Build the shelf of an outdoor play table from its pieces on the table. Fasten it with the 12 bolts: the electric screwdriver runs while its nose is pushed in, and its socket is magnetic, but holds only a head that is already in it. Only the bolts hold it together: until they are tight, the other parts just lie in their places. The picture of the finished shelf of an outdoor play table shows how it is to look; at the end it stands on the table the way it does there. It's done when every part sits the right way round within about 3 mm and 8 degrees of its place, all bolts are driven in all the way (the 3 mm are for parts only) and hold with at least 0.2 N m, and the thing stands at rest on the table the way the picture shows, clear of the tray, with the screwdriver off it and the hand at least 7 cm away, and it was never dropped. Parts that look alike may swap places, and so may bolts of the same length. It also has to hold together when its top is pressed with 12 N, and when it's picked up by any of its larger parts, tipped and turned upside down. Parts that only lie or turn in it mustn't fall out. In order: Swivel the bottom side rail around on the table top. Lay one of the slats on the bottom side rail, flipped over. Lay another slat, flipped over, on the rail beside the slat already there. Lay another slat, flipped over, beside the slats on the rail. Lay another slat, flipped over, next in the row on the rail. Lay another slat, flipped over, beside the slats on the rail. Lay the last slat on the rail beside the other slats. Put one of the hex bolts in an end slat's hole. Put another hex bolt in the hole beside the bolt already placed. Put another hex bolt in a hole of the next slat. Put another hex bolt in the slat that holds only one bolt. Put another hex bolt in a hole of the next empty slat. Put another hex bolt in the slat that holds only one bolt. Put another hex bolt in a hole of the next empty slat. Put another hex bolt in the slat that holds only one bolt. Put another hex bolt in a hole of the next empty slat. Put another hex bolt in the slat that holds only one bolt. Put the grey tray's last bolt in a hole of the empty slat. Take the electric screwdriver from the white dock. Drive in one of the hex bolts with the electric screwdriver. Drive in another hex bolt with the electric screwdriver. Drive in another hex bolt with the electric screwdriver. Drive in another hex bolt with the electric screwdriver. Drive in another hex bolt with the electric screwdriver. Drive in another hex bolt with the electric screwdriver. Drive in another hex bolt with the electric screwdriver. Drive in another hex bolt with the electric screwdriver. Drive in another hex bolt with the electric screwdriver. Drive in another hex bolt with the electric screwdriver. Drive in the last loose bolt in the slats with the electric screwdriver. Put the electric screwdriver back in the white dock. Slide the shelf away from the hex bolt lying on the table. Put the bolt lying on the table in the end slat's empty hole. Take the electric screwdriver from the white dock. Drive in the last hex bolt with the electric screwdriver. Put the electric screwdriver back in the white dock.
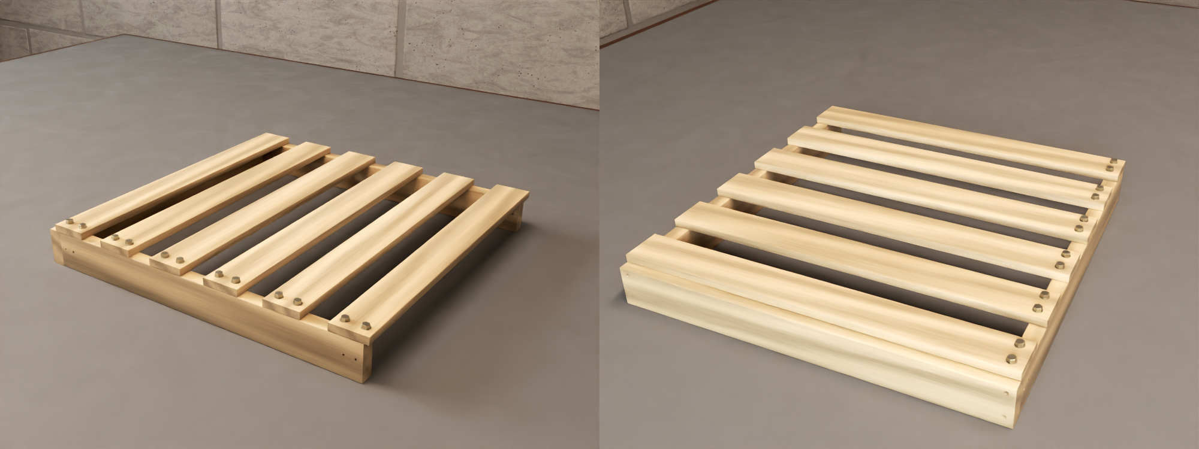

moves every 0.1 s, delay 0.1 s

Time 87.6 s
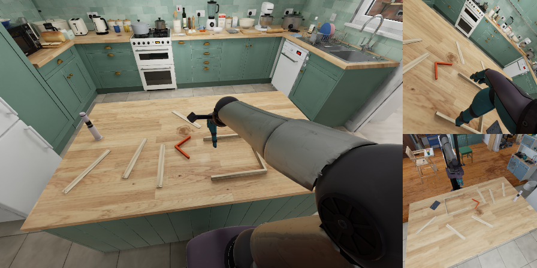C545 R511617369500600500488500599096t515488623i521606624m504606625r487607622l472604602e536531263

R501500499
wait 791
R501499500t500504501i500496501m500495500r500495500l500497502
R503502504t500511501i500488501m500488500r500488500l500491505
R507506509i500486501m500488500r500488500
R514514518t500513500i500489500m500488500r500488500l501491504
R521521526t500512500i500489500m500488500r500488500l501490503
R528528534t500513500i500489500m500488500r500488500l501490502
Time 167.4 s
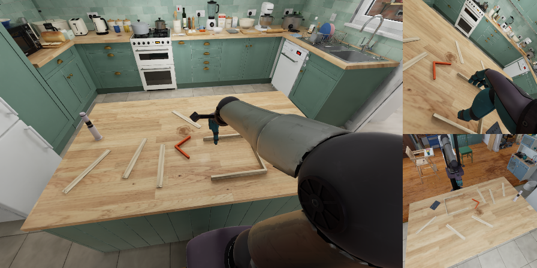C545 R515621375500600499488501599069t515505624i521588626m504589625r488589622l473591608e531531270

R532532539t500513500i500489500m500488500r500488500l500487501
R534533542t500504500i500499500m500499500r500495500l500495500
R533532542t501515498i500493499m500496499r500495500l500495500
R533531542t502529493i500485497m500492498r500497500l500497500
R533532542t503539487i499478495m500487497
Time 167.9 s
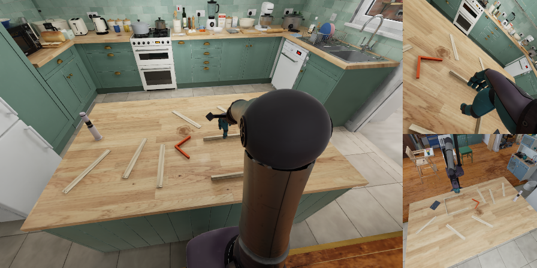C545 R529636393500600499488501599033t516527623i521573625m504577624r488577622l473579609e525535294

R533533542t499491502i500502501m500498501
R533534541
R533533541
R533532541
R532531542501499500500
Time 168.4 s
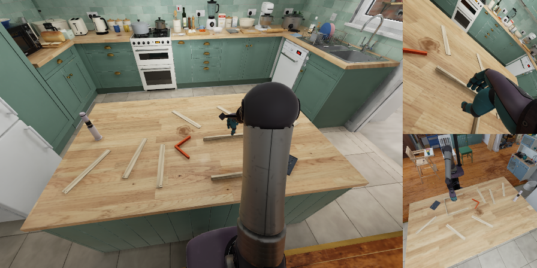C545 R544651412500600499488501599041t515519624i521575626m504575625r488576622l473578609e533546317

R532531541
R532532541
R532532541
R530531540
R527528536
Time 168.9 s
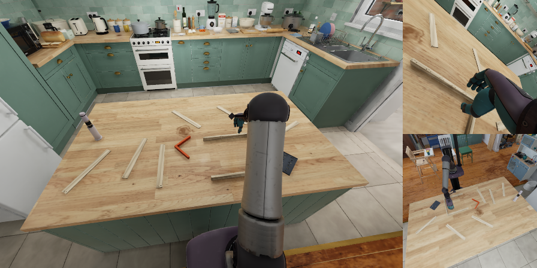C545 R558665429500600499486501599042t515518625i521575626m504575625r488576622l473578609e543561331

R521521528
R515514519
R507506510
R503502504
hold
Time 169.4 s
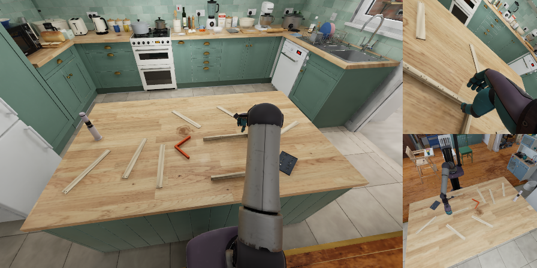C545 R566673439500600500486500599042t515518625i521575626m504575625r488576622l473578609e548575341

hold
hold
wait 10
R500502499e497503502
R500506499
R500514499
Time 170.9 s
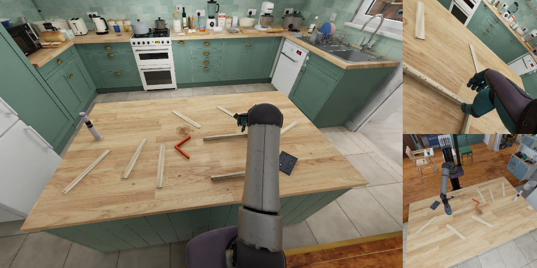C545 R566674439500600500486500599042t515518625i521575626m504575625r488576622l473578609e548576341

R501521498
R501527498
R501529498
R501527499
R500523499
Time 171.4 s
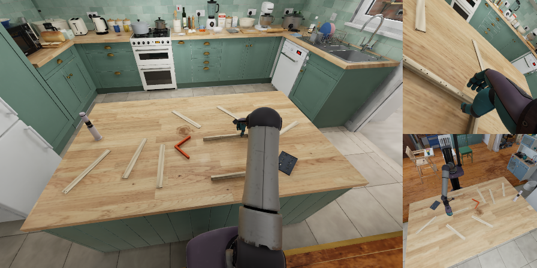C545 R566684439500600500486500599042t515518625i521575626m504575625r488576622l473578609e550580343

R500517499
R500512499
R500506499
hold
hold
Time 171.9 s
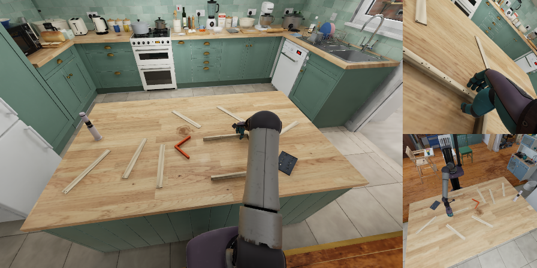C545 R566690439500600500486500599042t515518625i521575626m504575625r488576622l473578609e552585345

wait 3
Rt500506500i500495500m500495500r500495500l500496500
hold
Rt500506500i500494500m500495500r500495500l500496500
Rt500505500i500494500m500495500r500495500l500496500
Rt500505500i500494500m500495500r500495500l500495500
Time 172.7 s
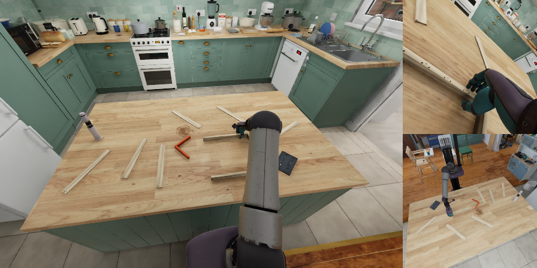C545 R566690439500600500486500599030t515524625i521569626m504570625r488571622l473573609e552585345

Rt500505500i500494500m500495500r500495500l500495500
Rt500505500i500494500m500495500r500495500l500495500
Rt500505500i500494500m500495500r500495500l500495500
Rt500504500i500494500m500495500r500495500l500495500
Rt500505500i500494500m500495500r500494500l500494500
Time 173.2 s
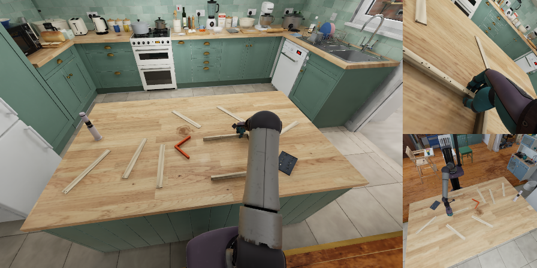C545 R566690439500600500486500599013t515532625i521560626m504561626r488562622l472565609e552585345

Rt500505500i500499500m500495500r500494500l500494500
Rt500505500i500500499m500499500r500494500l500494500
Rt501510496i500491497m500497498r500498499l500493500
Rt503524489i499483494m500493496r501495498
Rt505537480i498477490m501489494r501493497l501497499
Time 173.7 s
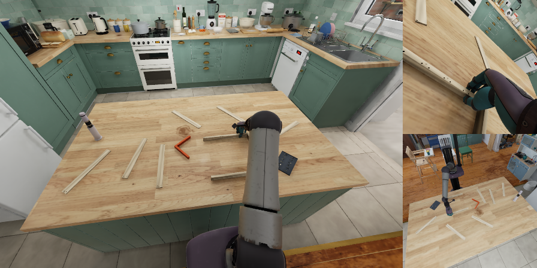C545 R566690439500600500486500599008t515535624i521557626m504558625r487557622l472556610e552585345

Rt505539479i498477490r501494498l501496499
hold
Rm500491496l501497499
Rl502496499
hold
Rl501497499
hold
Ri499478489
hold
R502500498500502500500
R505500497500505500500
R511500495500509500500
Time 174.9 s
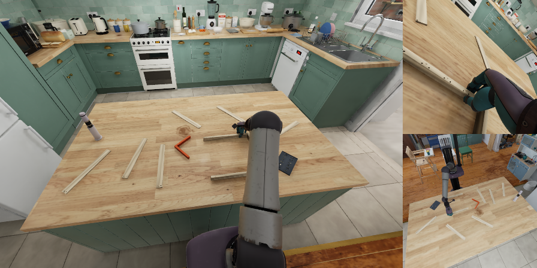C545 R567690439500600500487500599006t515535624i520556626m504557625r488557622l472556610e552585345

R517500492500513500500l502497499
R521500489500517500500i499478490
R524499487500520500500r500494497
R525500485500521500500i499479490m500492496l501496499
R524500484500522500500
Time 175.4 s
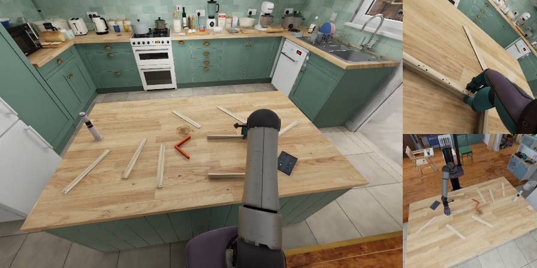C545 R575690435500600500508500600006t515535624i522555626m504557625r487557622l473557610e550583344

R523500482500522500500t506539479
R521500481500522500500m501492497
R520500479500522500500i500480491
R518500479501522500500l500494498
R516500477501522500500
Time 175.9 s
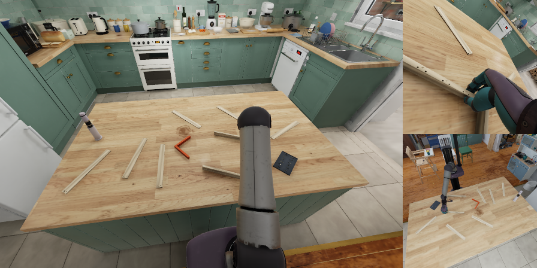C545 R584690427500600500538501592006t514535624i520555625m505557625r487558622l473558610e543580344

R515500476500522500500t507539479
R513501475500522500500e456513505
R511501475500522500500i499481491
R509501474500522499500t507539479
R508501473500522500500
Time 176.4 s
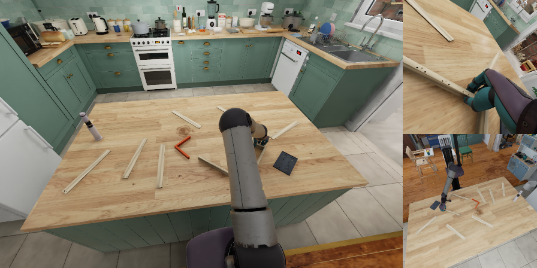C545 R591691416500600500568500574006t514535624i518555625m505557625r487558622l472558610e525584346

R505501473500523500500t508539479
R504501472500523500500
R501501473500522500500
R500501472500522500500l500494498
R498501473500522500500i502480491
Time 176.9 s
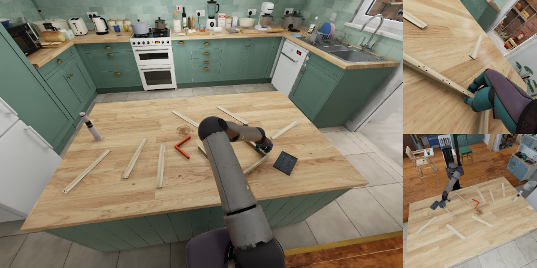C545 R592691405499600500587500548006t515535624i517556625m505557625r487557621l472556609e508593345

R496501473499522500500t507539479i502479490l500496499
R493501474499522500500i501479491
R492501474499522500500i497481491
R490501475500522500500
R489500475500522500500i502478490
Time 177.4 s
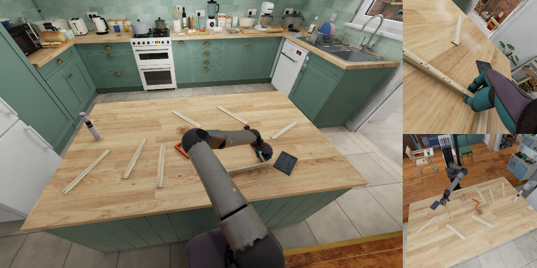C545 R590691394500600500598500518006t516535624i516556625m505557625r487556621l471555609e495604342

R487500476500521500500l501497499
R485500477500521500500t505538479e478523490
R484500479499521500500t503539479i499479490
R482500481499521500500
R482500483500520500500
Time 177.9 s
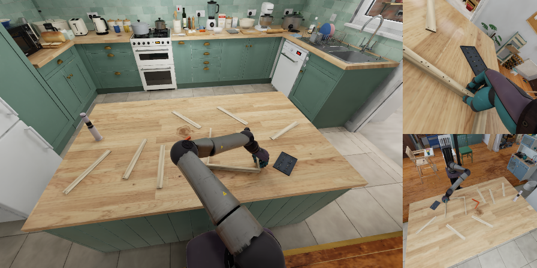C545 R580690382500600500599500487006t518535624i521556626m505556625r487556621l472554609e483612334

R483500484500519500500
R486500487500516500500t502538479
R490501491500511500500
R494501495500507500500i498480491l501497499
hold
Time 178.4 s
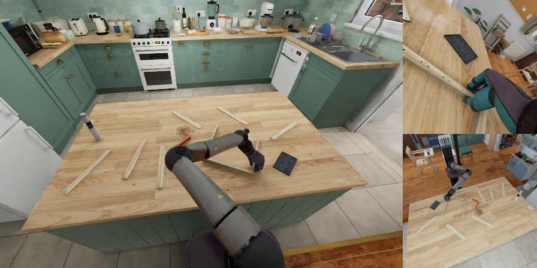C545 R574690377501600500594499467006t518535624i522556626m505556625r487556621l472554609e479615331

Rt501538480
Ri496481491l501497499
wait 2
Ri496480491r501495498l501497499
Rt501537481i497481492l501498499
Rt499519493i497491496m500497498r500498499l500499500
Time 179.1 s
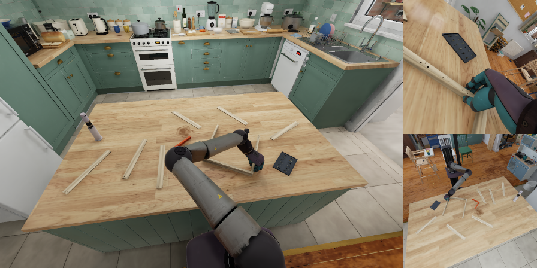C545 R574690377500600499594499466006t517535624i528556626m505556625r487556621l473555609e479615331

Rt499500500i495500500m500501500r499500500l499500500
Rt500498500i495502500m500503500r500502500l500502500
Rt500496500i499504500m500504500r500504500l500502500
Rt500490500i501514500m500510500r500512500l500512500
Rt499480499i499521498m500518500r500516500l500526499
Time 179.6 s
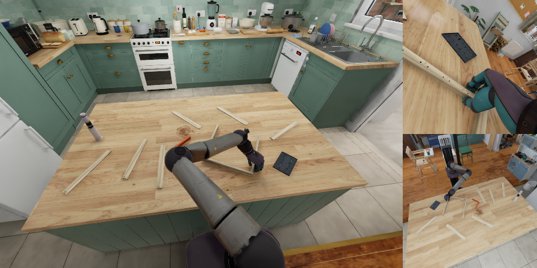C545 R573691377500600499594500465014t517531624i523560626m505560625r487560621l473557609e479615331

Rt499485500i498516499l500521500
Rt499492500m499509500r501510500
Rt499499500i499501500l500502500
Rt499501500
Ri499499500r500501500
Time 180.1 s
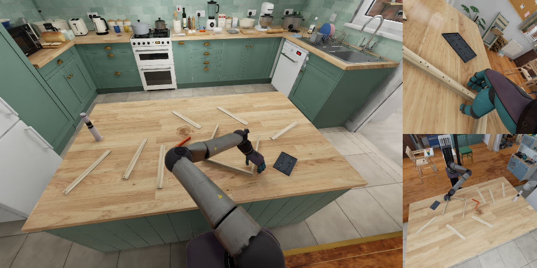C545 R573691377500600500594499465047t515516624i522578625m504577625r488578621l473580609e479615331

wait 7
R501499499
R501495499
R501490499
R500480500
R500472500
R500466499
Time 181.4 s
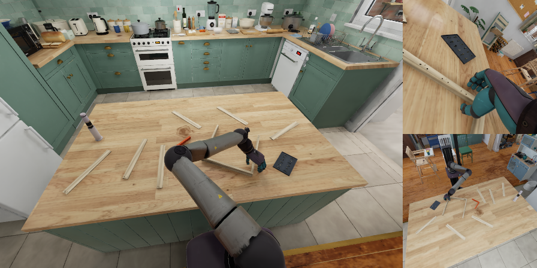C545 R573686377500600500594499465046t515516624i521577625m504577625r488578621l473580609e479612331

R501464499
R501471499e499486497
R501479499
R501489499
hold
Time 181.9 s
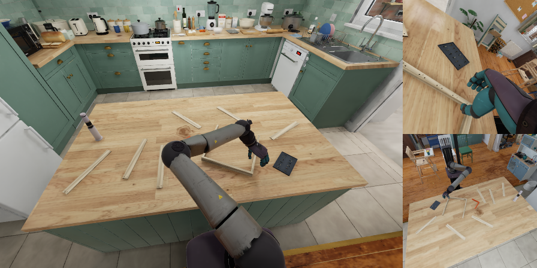C546 R576674379500600500593500464046t515516624i521577625m504577625r488578621l473580609e480605333

hold
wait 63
Rt500499501i500502501m500499500
Rt500493501i499510502m500489495r500493498l500498500
Rt500483501i497519501m501472476r501474485l503482496
Rt500476499i495523498m502471462r502465466l506462480
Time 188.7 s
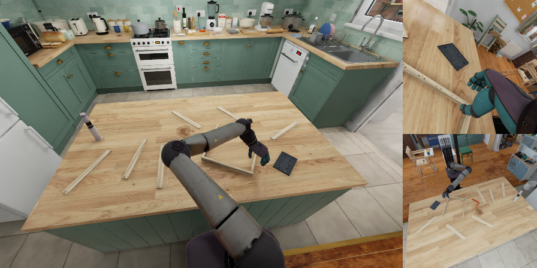C545 R573673377500600500594499465048t515514625i521581626m504574624r488576621l473580609e478605330

Rt500479497i495518496m503481460r502472453l505463462
Ri497509497m502494477r501488463l502480458
Rm500497491r501498480l501496472
Ri500501500m500499495l501501488
hold
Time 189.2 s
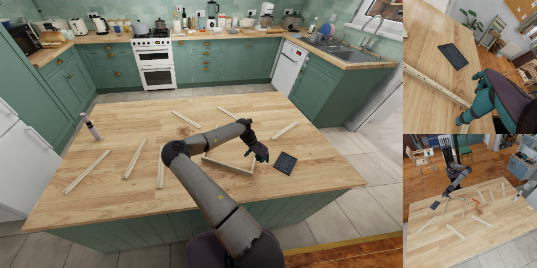C545 R573673377500600500594499465071t515488623i515605624m506544579r490540569l478539564e478605330

Rr500501499
Rt500504501i500498501
R499500499500498501500t500516501i500489502
R496500500500496501500t500518498i500489502
R489500500500491500500t500514494i500487498
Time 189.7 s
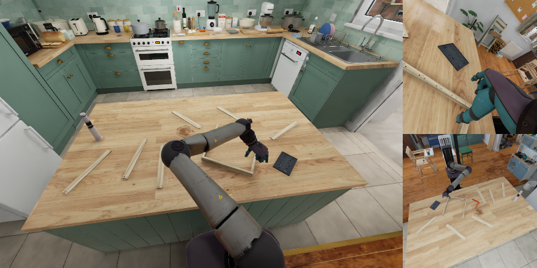C545 R573673377500600499595500467053t515502624i515596626m506543575r490540566l478539560e478604329

R483500500500486500500t501512487i500489492
R477500499500482500500t501510486i500488486e479493479
R474500499500479500500t500505491i501489485
R472501500500478500500t499502497i500495495
R471501500500477500500t500509497i500495502m500500498r500500498l500500498
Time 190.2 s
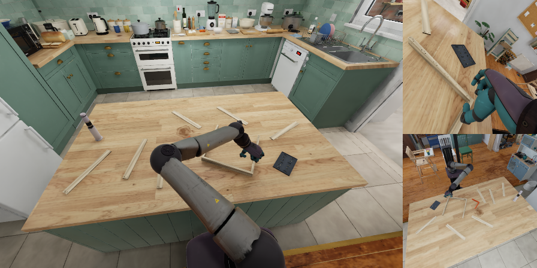C545 R563674377500600499600500494030t515515609i516578610m506543575r490540566l478539560e470601320

R472500500501477500500t502518494i502487500m500500497r500500497l501500497
R471501499501477500500t503524491i504477493m500500497r500500497
R471501500500478500500t502518493i503481491m500500497r500500497l501501497
R471500500500478500500t499487503i498511498m500500502r500500502l500500502e492479477
R472500501500477500500m500500502r500500502l500500502
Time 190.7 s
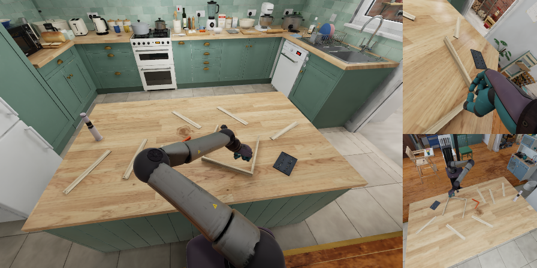C546 R553674379500600500597500524000t518539601i519557605m506543571r490540563l479539557e467593315

R472500500500477500500t499482505
R472500500500477501500m500500501r500500501l500500501
R472500500500477500500
R472500500500477500500
R471500500500477500500
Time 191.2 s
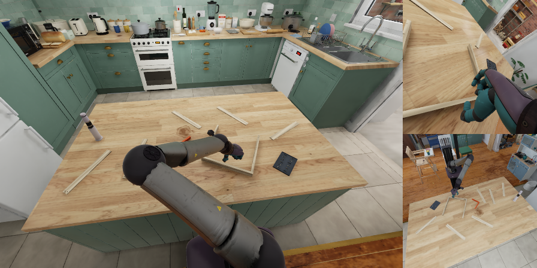C546 R539674380500600499580500560026t517518607i516576608m506543574r490540566l479539559e468577305

R471500499500478501500
R471500500501478501500
R471501500500478501500
R471500500500477500500
R471500500500477500500
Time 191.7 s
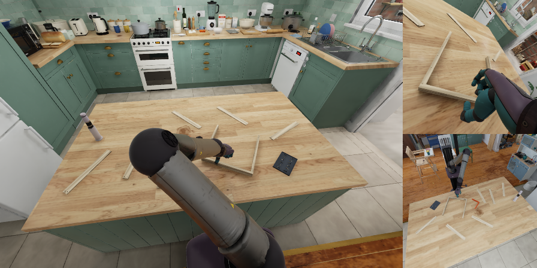C546 R527675380500600499558500581026t517518607i516576608m506543574r490540566l479539559e477563303

R472500500500477500500
R472500500500477501500
R472500500501477501500
R472499500501477501500
R471499501501477501500
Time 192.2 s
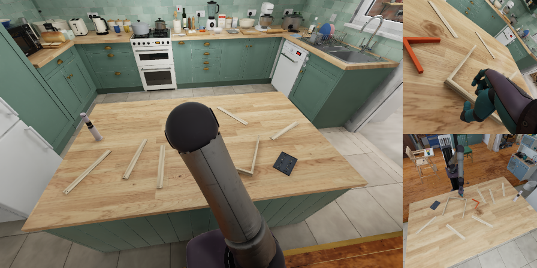C546 R513675381501600500522500597026t517518607i516576608m506543574r490540566l479539559e501549308

R471499501500477501500
R471499501500477501500
R471499500500477501500
R471499500500477501500
R471500499500478501500
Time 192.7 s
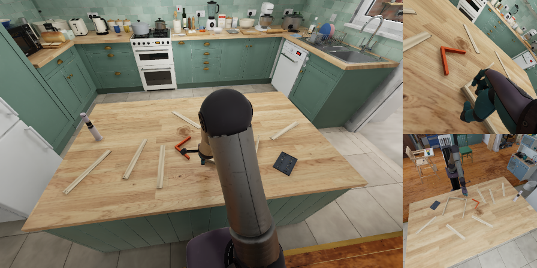C546 R500675381500600500487500599026t517518607i516576608m506543574r490540566l479539559e515546313

R472501499500478501500
R472501500500477501500
R472500500500477500500
R472500500500477500500
R471500499500477500500
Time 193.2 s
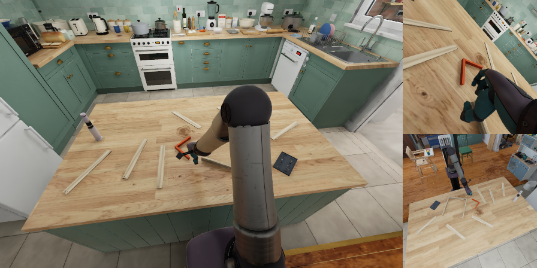C546 R487676381501600500453500588026t517518607i516576608m506543574r490540566l479539559e526549319

R471500500500477501500
R472500500500478501500
R472500500500478501500
R472500500500477501500
R471501500500477501500
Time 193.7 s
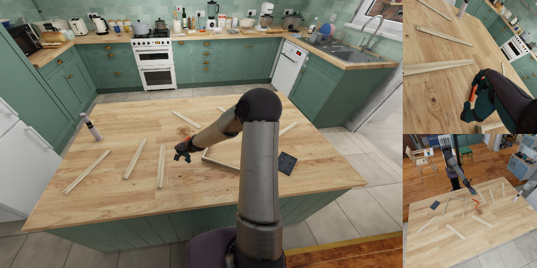C546 R473676382501600500426500567026t517518607i516576608m506543574r490540566l479539559e536555328

R472500500500477501500
R471500500500477501500
R472500500500477500500
R472500500500478500500e505528521
R471500500500478500500
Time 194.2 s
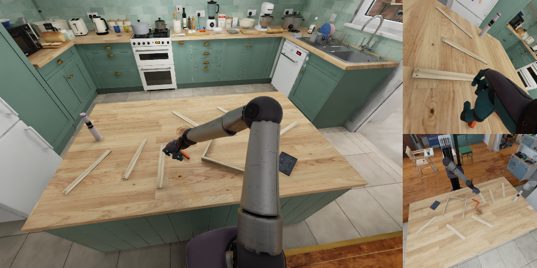C546 R462677382501600500408500540026t517518607i516576608m506543574r490540566l479539559e542565335

R471500499499477501500
R471501500500477501500
R472502500500478501500
R473502500500479500500
R477506499500482500500
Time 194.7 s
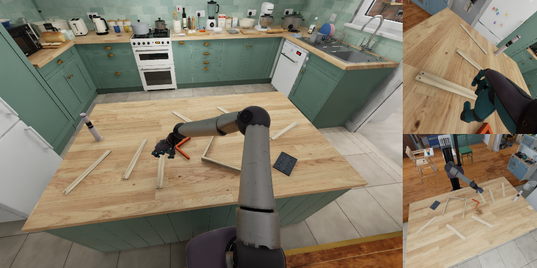C545 R446678379500600500400500505026t517518607i516576608m506543574r490540566l479539559e539578341

R482510499500486500500
R489512499500491501500
R495511500
R499508500500498500500
hold
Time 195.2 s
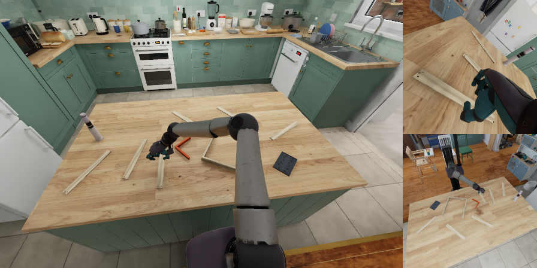C545 R440682379500600500401500488026t517518607i516576608m506543574r490540566l479539559e534589346

hold
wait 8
R501502499
R501507499
R501514499
R501520500
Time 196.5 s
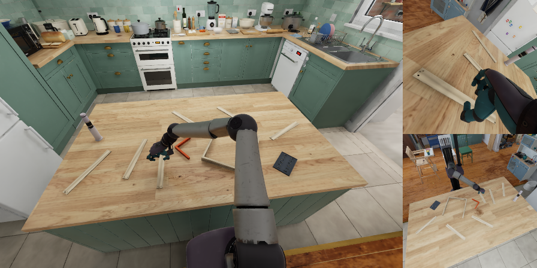C545 R440684379501600500401500487026t517518607i516576608m506543574r490540566l479539559e534590347

R501523499
R501524499
R501521499
R501518499
R501513499
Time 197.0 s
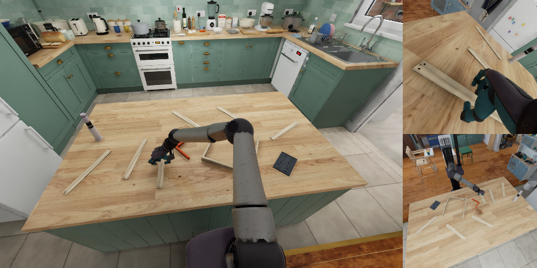C545 R440695379501600500401501487026t517518607i516576608m506543574r490540566l479539559e532598349

R501509499
R501505500
hold
R501502500i500501500
hold
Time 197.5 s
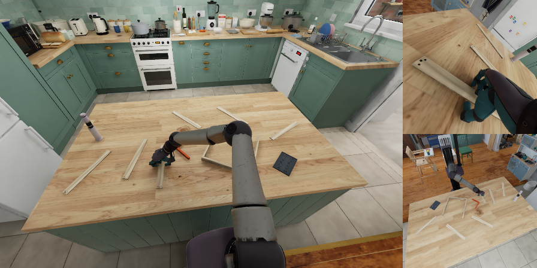C545 R439698379500600500401500487026t517518607i516575607m506543574r490540566l479539559e532600349

hold
Rt499499500
hold
hold
Ri499502501
R502500499
R502499499
Ri499502502
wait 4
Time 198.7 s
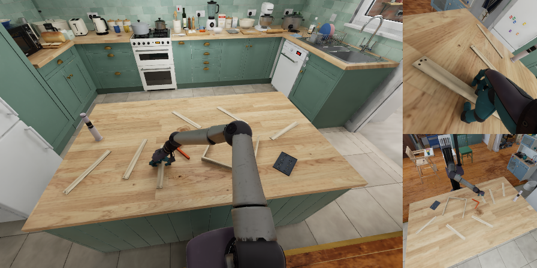C545 R440698379500600500401500487027t516517606i516576608m506543574r490540566l479539559e532599349

Rt500503500i500497501
Rt501505500i501495500
Ri501495500
Rt501503500i501494500
Ri500495500
Rt500501500i500495500
